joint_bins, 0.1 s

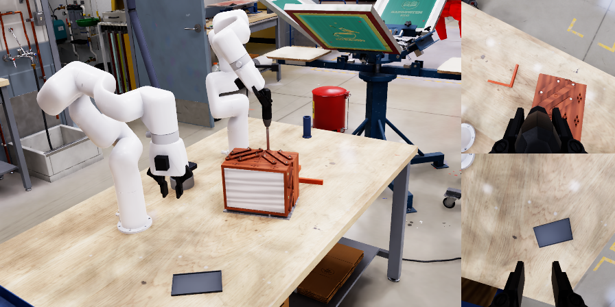R joints 34 -33 -43 128 -22 79 -112, 400 -451 290, 0 0 -100, 92 40 0, 34. L joints 35 -22 15 116 -24 80 -98, 377 85 399, 44 24 -87, 49 -87 0, 34. Camera 1299 -1315 907, -57 73 -39, 80 59 -7

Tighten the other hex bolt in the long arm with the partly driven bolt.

128 128 128 128 128 128 128 98 128 128 128 129 128 127 129 0
